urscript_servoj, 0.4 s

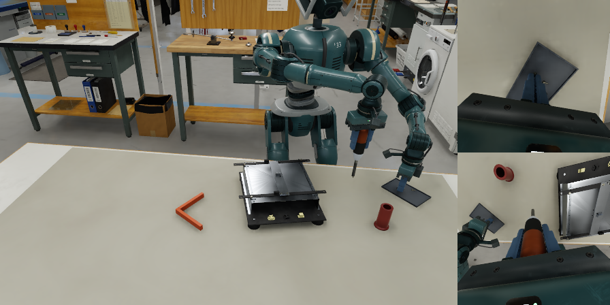R joints 97 2 -97 54 -77 91 51, 548 0 255, -7 0 -100, 0 -100 0, 34. L joints 44 30 -48 76 51 -92 75, 514 231 23, -2 -2 -100, -71 71 0, 2. Torso joints 410. Base. Camera 1438 -528 822, -84 9 -53, 11 99 -2
servoj([1.7007, 0.0408, -1.6862, 0.9438, -1.3473, 1.5962, 0.8973]) # right
rq_move(175) # right
servoj([0.7664, 0.5280, -0.8456, 1.3178, 0.8897, -1.6039, 1.3082]) # left
rq_move(251) # left
set_torso([0.410])
set_base([0.000, 0.000, 0.0000])

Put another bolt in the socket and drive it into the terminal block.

servoj([1.7005, 0.0384, -1.6852, 0.9363, -1.3443, 1.6025, 0.8919]) # right
rq_move(255) # right
servoj([0.7585, 0.5181, -0.8483, 1.2962, 0.8827, -1.5826, 1.3017]) # left
rq_move(254) # left
set_base([0.000, 0.000, 0.0004])
